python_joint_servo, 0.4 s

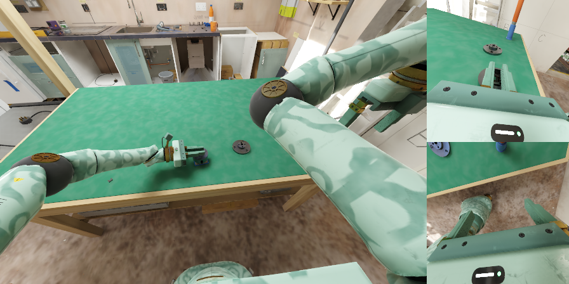R joints 98 -23 65 115 21 147 27, 395 -412 307, 0 0 -100, 0 -100 0, 110. L joints 79 22 -119 61 -133 -54 55, 564 1 61, 14 -98 -15, -99 -14 0, 15. Torso joints 280. Base. Camera 168 -8 553, 67 -7 -74, -11 -99 0
right.servo_j([1.709, -0.394, 1.140, 1.998, 0.375, 2.574, 0.471])
right.gripper.move(0.110)
left.servo_j([1.386, 0.381, -2.072, 1.057, -2.326, -0.943, 0.952])
left.gripper.move(0.015)
torso.move(0.280)
base.move(0.000, 0.000, 0.000)

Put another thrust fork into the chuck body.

right.servo_j([1.711, -0.393, 1.141, 1.998, 0.375, 2.574, 0.470])
left.servo_j([1.382, 0.373, -2.071, 1.049, -2.325, -0.941, 0.951])
left.gripper.move(0.000)
